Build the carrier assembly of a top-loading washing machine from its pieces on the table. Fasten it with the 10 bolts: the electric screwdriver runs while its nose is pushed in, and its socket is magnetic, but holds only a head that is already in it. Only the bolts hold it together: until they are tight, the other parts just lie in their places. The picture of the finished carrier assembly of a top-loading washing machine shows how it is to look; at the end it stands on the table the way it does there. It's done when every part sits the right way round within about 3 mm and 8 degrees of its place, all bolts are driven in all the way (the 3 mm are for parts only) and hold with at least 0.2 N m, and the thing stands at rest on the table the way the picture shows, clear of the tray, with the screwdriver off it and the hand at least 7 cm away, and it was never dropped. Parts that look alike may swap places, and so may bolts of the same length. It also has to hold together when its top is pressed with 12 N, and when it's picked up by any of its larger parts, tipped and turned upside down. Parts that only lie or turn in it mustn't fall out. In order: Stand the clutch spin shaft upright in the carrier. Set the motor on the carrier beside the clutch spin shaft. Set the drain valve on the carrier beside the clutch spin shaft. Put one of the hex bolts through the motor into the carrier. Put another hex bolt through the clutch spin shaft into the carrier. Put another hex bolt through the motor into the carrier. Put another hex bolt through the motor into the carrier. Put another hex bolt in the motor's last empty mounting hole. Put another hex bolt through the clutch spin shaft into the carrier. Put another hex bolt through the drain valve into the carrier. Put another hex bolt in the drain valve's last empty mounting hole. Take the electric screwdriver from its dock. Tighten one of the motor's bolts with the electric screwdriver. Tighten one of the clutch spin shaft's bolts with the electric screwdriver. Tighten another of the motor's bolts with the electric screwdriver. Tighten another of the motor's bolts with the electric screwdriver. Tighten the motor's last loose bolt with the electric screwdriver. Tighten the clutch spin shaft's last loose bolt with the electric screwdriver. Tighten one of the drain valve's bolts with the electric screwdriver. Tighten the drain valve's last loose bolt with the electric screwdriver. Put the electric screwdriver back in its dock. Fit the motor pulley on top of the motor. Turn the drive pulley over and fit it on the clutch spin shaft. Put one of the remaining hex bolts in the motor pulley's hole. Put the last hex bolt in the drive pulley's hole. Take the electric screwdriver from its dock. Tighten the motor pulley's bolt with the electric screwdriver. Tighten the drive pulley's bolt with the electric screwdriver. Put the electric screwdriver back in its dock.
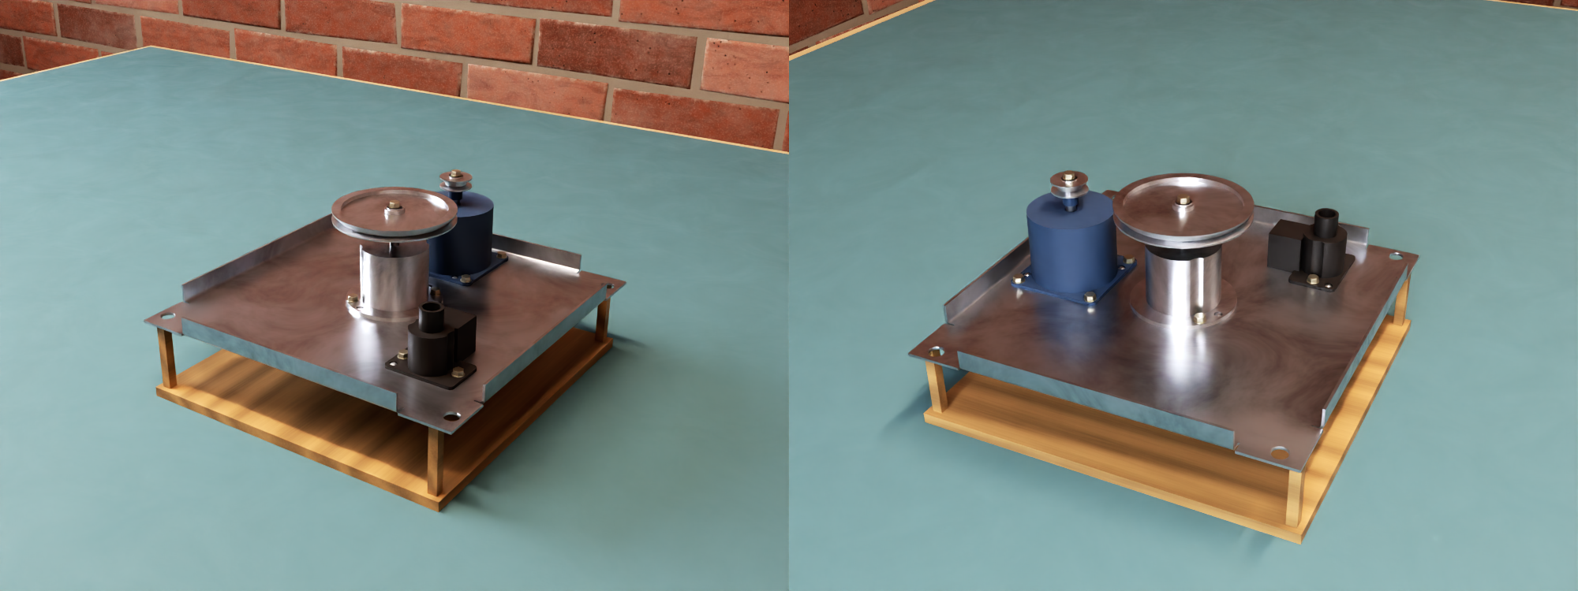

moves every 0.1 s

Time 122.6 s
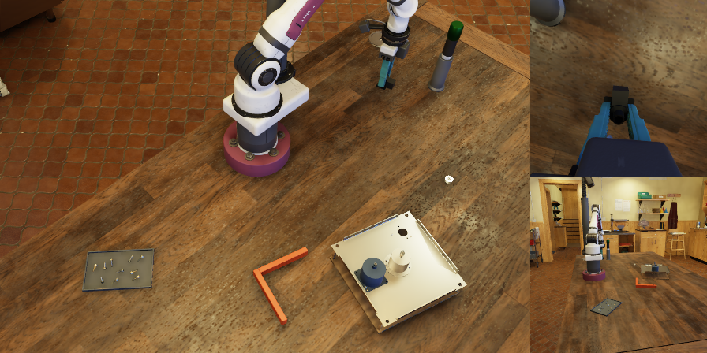C553 R586769534501600501447502415021

R497496445499528501500
R498497445499528501500
R498497445498528500500
R498497445498527500500
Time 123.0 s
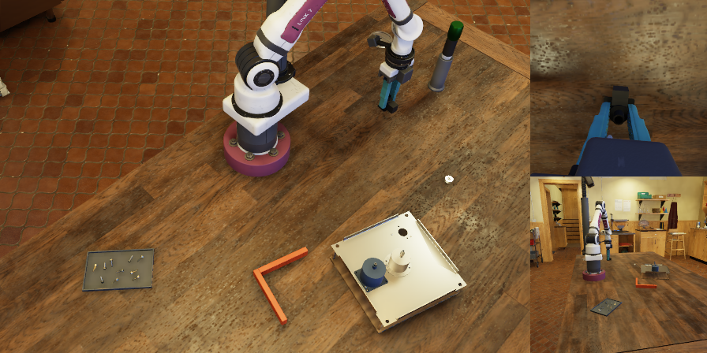C553 R586768511501600502418502443022

R498497445498527501500
R497498445499528501500
R497497445499528500500
R498497445498528500500
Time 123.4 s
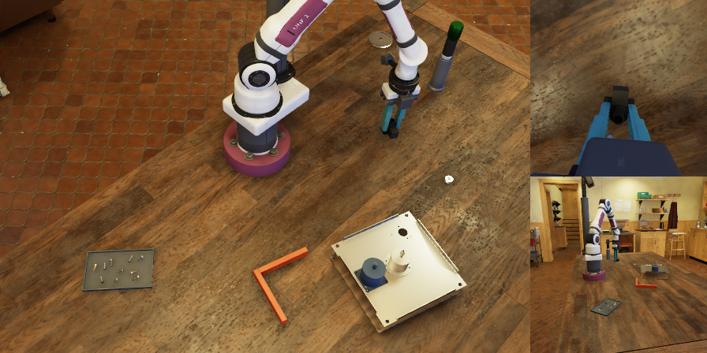C553 R585767491501600502403501474021

R499497445498527501500
R499497446498527501500
R498496447498528501500
R498497447498528500500
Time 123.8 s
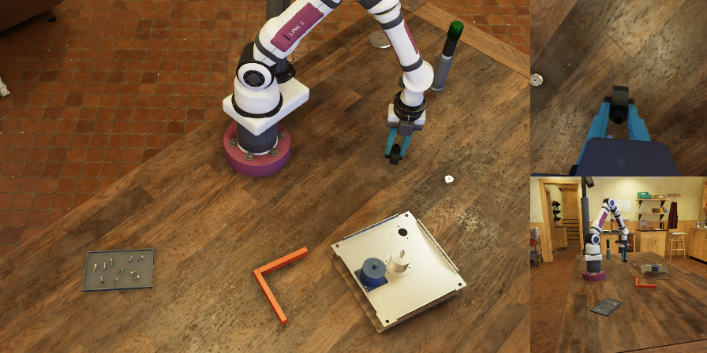C553 R584765466500600501402500518022

R498497446499528500500
R498497445499527500500
R499497445498527501500
R500497445498528501500
